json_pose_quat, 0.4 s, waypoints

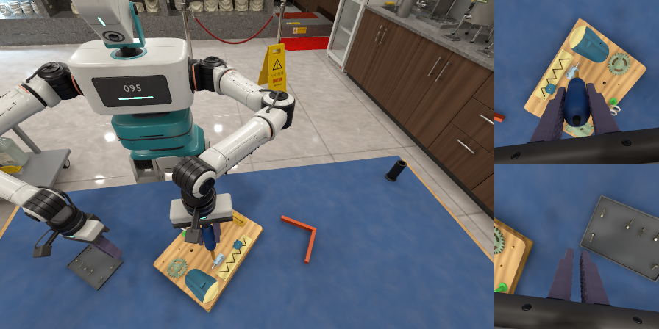R 478 -118 57, 11 25 -96, -37 -89 -27, 12. L 535 189 197, 0 0 -100, 1 -100 0, 32. Base. Camera 801 238 768, -67 12 -73, 15 99 2
{"right": {"position": [0.478, -0.118, 0.057], "rotation": [0.134, -0.971, 0.195, -0.027], "gripper": 0.012}, "left": {"position": [0.535, 0.189, 0.197], "rotation": [0.001, -1.000, -0.007, -0.001], "gripper": 0.032}, "base": [0.000, 0.000, 0.000]}

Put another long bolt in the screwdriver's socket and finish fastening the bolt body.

{"right": {"position": [0.488, -0.133, 0.042], "rotation": [0.070, -0.954, 0.291, -0.023]}, "left": {"position": [0.534, 0.189, 0.198], "gripper": 0.023}}
